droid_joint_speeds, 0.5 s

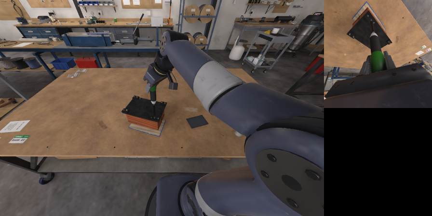R joints -21 4 79 15 71 -31, 442 204 405, 31 38 -87, -77 64 0, 35. Torso joints 430. Base. Head 0 45. Camera 22 154 698, 70 0 -71, 0 -100 0

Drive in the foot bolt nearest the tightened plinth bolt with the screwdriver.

[0.00, 0.01, 0.11, 0.01, -0.11, -0.03, 1.00, 0.000, 0.000, 0.000, 0.000, 0.00, 0.00]
